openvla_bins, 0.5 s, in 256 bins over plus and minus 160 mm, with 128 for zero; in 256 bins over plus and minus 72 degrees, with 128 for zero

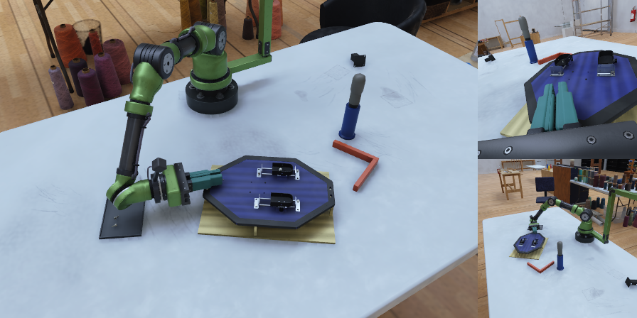R -54 44 977, 96 -16 24, 28 65 -70, 6. Camera 768, -1 -73 -68

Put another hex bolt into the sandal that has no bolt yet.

134 106 118 115 83 119 0
